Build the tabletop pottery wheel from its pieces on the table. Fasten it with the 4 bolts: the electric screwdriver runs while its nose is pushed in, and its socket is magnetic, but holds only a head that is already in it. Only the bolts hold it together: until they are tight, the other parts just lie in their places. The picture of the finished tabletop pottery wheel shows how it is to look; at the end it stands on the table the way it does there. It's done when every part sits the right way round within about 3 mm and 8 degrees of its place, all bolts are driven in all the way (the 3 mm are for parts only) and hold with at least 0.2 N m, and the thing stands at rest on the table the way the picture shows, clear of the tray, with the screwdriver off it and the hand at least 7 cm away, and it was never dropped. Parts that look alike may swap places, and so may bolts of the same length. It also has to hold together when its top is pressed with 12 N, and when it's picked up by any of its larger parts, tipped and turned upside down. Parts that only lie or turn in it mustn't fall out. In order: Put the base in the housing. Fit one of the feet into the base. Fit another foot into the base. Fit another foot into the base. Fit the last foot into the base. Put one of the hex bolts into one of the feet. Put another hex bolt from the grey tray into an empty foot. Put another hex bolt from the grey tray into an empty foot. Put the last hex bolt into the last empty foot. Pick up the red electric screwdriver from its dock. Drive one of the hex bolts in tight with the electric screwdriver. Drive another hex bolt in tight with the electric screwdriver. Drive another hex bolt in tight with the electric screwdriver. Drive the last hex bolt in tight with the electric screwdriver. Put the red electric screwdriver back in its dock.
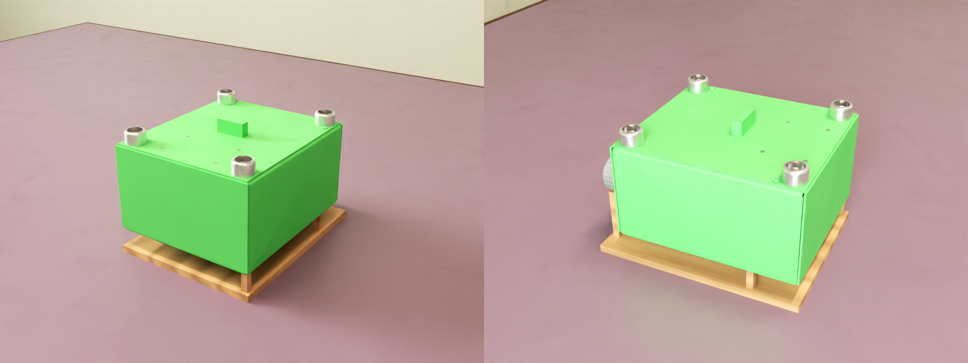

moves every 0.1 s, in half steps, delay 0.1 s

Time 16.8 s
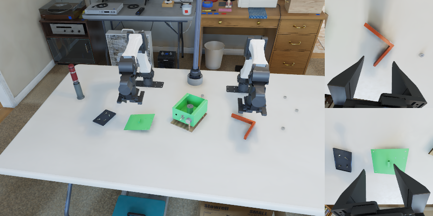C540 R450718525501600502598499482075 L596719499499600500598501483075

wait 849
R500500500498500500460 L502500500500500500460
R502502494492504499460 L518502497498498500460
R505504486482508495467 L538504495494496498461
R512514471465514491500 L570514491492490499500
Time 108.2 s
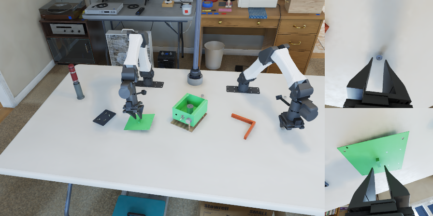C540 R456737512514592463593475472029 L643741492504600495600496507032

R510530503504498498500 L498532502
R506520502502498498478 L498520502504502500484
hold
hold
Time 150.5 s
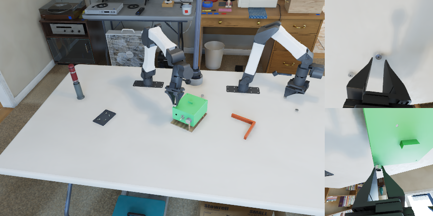C540 R504718516483589458587493451017 L671739558506600501563496577032

R498496502 L490538499
R500498504500498500500 L490534499
R500508504502498502500 L494524500
R498514502504498502500 L498514502500500502483
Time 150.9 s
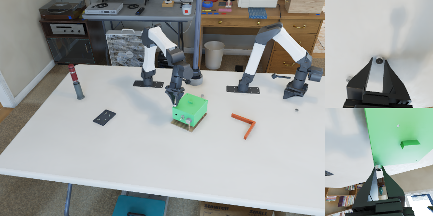C540 R505719516483589458587494451017 L670744558506600501564496577032

R498516500504500502500
R502518502
L498506500
R500516500504500502500
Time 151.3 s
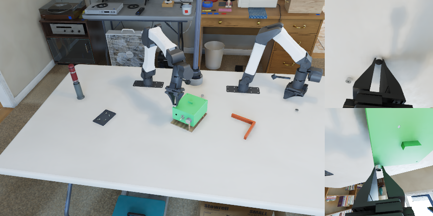C540 R505719516483590459587494452017 L670744558506600501564496577017

L500506502502500502497
R500512500
hold
hold
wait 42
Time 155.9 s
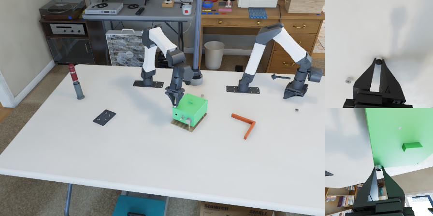C540 R504720516483590459587495451017 L670744558506600501564496577017

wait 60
R500508502502500502515
R500504502502500500500 L500488498500500500500
R498500500500500500500 L502462494498500498500
R500498502500500500500 L500434470489502491500
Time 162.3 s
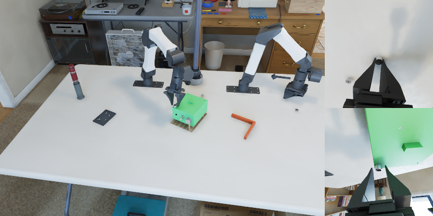C540 R504720516483590459587495451032 L670744558505600501564496577017

R500498502 L497412434476506480500
L484416399466512474500
L469436376460514477500
R498486500 L452452371459514483500
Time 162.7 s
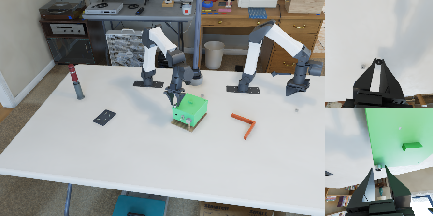C540 R505720516483590459587495451032 L668732547514598488567500574017

R496472500504502498500 L440460374459514487500
R500450502513502487500 L421466386461514491500
R506436502526502470500 L408470395464514497500
R510438501537504453500 L397470405466514499500
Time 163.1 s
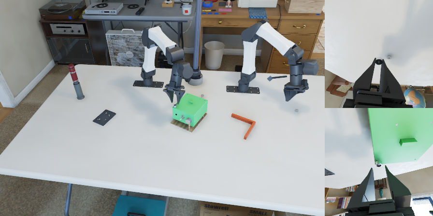C540 R504715517486592463587494451032 L658726526519592465573511567017

R512446503544508443500 L391468414470514500500
R516452505545512434500 L384468422470514502500
R516450505543516429500 L378468429470514504500
R516446503537518425500 L369472442470514506500
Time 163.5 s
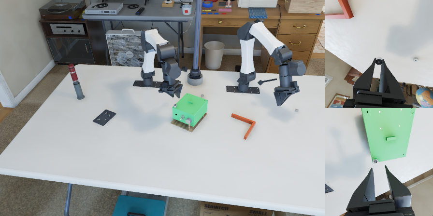C540 R507704518522597489577476441032 L636720510514583446579524557017

R514440501532522423500 L362474456472514506500
R514444497531524426500 L361476468473514508500
R514454493535524427500 L366476476473516510500
R512462493539522429500 L364474482473516512500
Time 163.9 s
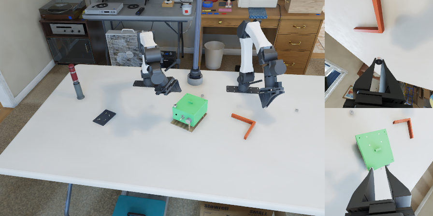C540 R509695518557582500557460429032 L616716504506575434581534547017

R513460491539520431500 L363472490473518514500
R513464491533516437500 L360468500473520516500
R515474491526512448500 L356462511471522518500
R526482496517508461500 L357458521472524522500
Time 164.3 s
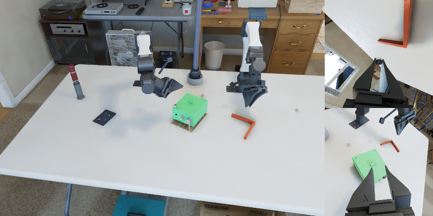C540 R512687518584554507534458416032 L592711502492564424582547531017

R538484505510506469500 L360458531472526526500
R541490509504504480500 L361458540472532530500
R541490515499500488500 L365456548470538532500
R529490512 L370452552471544536500
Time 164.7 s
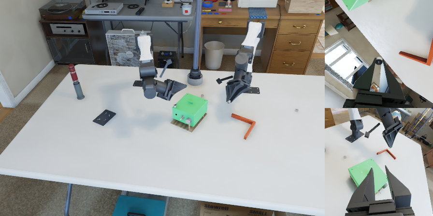C540 R518687518592539507524460412032 L568704507470549418578562509017

R513490509 L374448556471550542500
R502490506 L380446555475556546500
R502488504 L390448556479562548500
R502488504498500498500 L402450551483564545500
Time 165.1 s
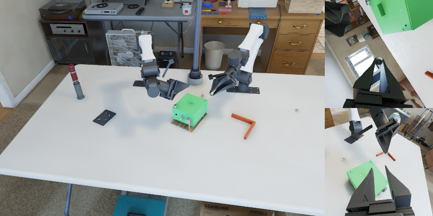C540 R520687519592538507524458412032 L547696516439525425559578478017

L411458545487564543500
R500488504 L418462536489560539500
R500488504 L420464524492554533500
L432472509496538522500
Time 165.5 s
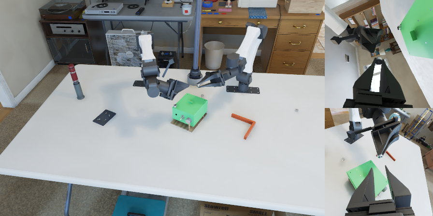C540 R520687519592538507524458412032 L532688523412500452525585454017

R500490504 L447474494497518514500
L465478491
hold
hold
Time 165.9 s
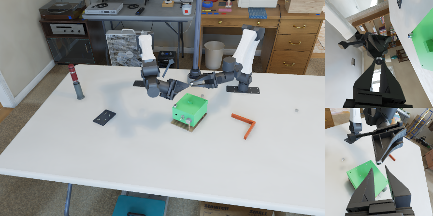C540 R520687519592538507524458412032 L524685523408494462514586451017

hold
L494490498
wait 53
R507492508
R513496513498500500500
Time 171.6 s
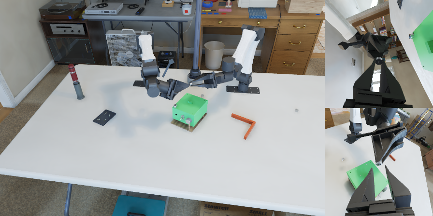C540 R520687519592538507524458412032 L524685523408494462514586451017

R517498515
R519496513
R517496509
R515496507
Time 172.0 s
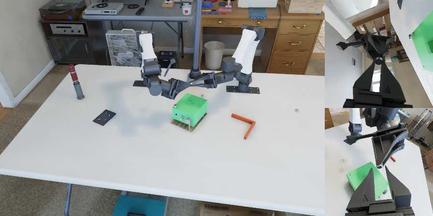C540 R522687520592538507524458412032 L524685523408494462514586451017

R509496507
R504494506498502502483
hold
R500494504
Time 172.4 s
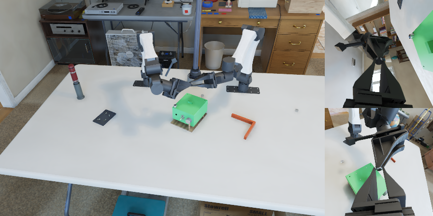C540 R523686520592538507523458412017 L524685523407494463514586451017

R500494504498500500497
hold
hold
R500492504
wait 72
R500494504 L498494496500500502515
R498498502 L500496498
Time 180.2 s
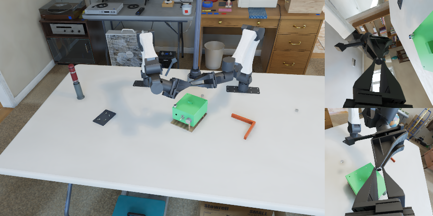C540 R523686520592538506523458412017 L524685523408494463514586451019

R498498500500500500500 L502496498500500500500
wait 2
L500496500
R500498500 L510498503
L529500508500500500500
R492502497498500502500 L557510506506492496500
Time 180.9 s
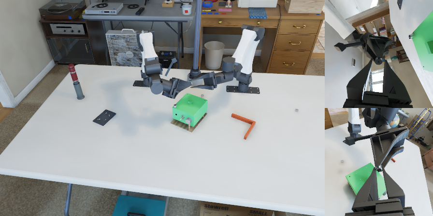C540 R523687520592538506523459412017 L524685522408494462514586451032

R477506492496500506500 L585526490515474489500
R479516492491494519500 L600536466525456482500
R500530496483484535500 L600538444531444480500
R523542506474474552500 L603538432535438481500
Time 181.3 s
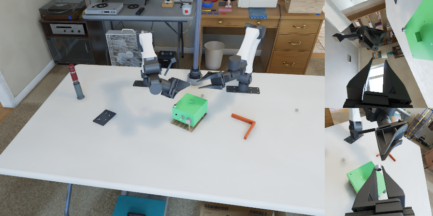C540 R521687520591542506525457413017 L536687521413500451523588459032

R535546515468468561500 L611542430539438481500
R544548523465466563500 L617542431539440481500
R542548521462466561500 L619538435535442483500
R537542517458470559500 L620534439531446486500
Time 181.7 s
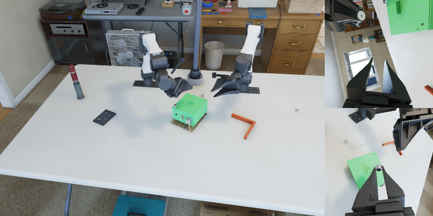C540 R527695522568573508556456430017 L557697508440527425545589496032

R537530515452472556500 L626532442529450486500
R539526517450472554500 L632528446529456488500
R537534517450472554500 L633528454529460490500
R535536515448474554500 L636534464529462492500
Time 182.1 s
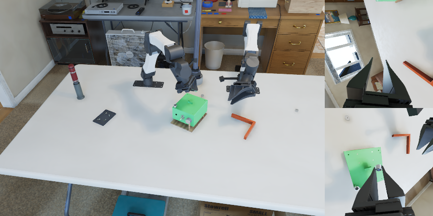C540 R533700524544590497577460450017 L575702499462542418549584521032

R537530511444474550500 L639534476530462494500
R537528511443476546500 L641534481530464494500
R533528512449480542500 L637530488530466494500
R527532510459484535500 L638530494530466496500
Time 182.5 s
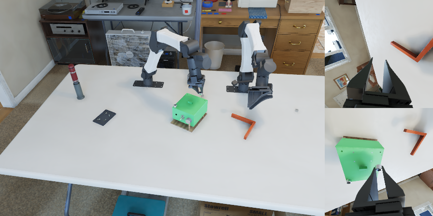C540 R539707526517595473593475472017 L599708494483558420545576546032

R521544508470486530500 L639530506530464496500
R517550507482488525500 L642532515530464498500
R510548503493494519500 L642530525532464498500
R506542500 L639528534532464500500
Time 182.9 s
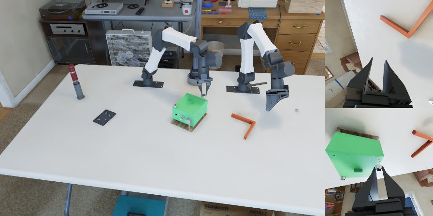C540 R543714527502589455598489484017 L622713494501571429536566566032

R504536498 L632528544532464502500
R502526500 L629532557534462503500
L623536565536462505500
R500516500502500504500 L620538573539460507500
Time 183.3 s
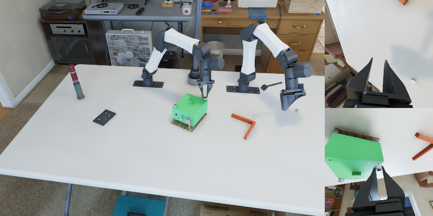C540 R544718527500589455599492485017 L648719502515584448517550585032

R500514498 L614540582539456511500
L607542588541454515500
R500508498 L597544593544452519500
L583548588544456521500
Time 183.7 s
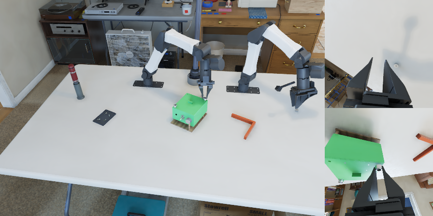C540 R544719527499589455599493484017 L664725514520593469495533594032

L560554574540464523500
R500508498 L536556553532474524500
L516552531522486520500
L505540516513492515500
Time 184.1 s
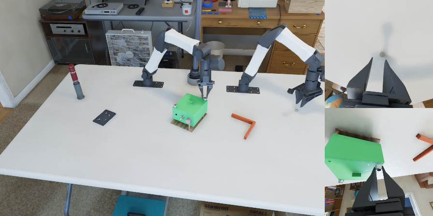C540 R543719527499589455598493484017 L676734526512599495472509596032

L502524506
hold
L504504502
hold
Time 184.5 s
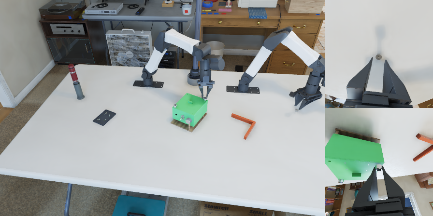C540 R544719527499589455599493484017 L676739528506600500469502595032

hold
hold
hold
hold
hold
hold
hold
hold
hold
hold
hold
hold
hold
hold
hold
hold
hold
hold
hold
R500508498
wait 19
R500508496500500502500 L502508502
R497508488500502500500 L498520500502502502500
R495508486498504500500 L496534500502504502500
R495508486 L496542502
R497510490 L496540502
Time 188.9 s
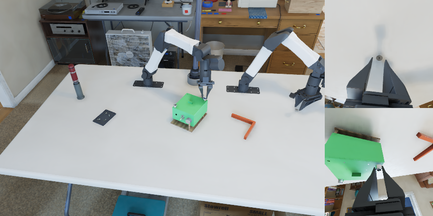C540 R543719526499589455598492483017 L676741527506600500470502595032

L496528502
R498512496 L496518502502500502483
R498512496502500502500
R498514496 L496510502
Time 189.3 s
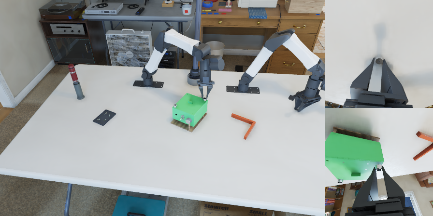C540 R543719526499589454598492483017 L676744528506600500470502595017

hold
R500512498
R500512500 L496510500500500502497
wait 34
R502504502502498500500
R502494504502496498500
R500492504
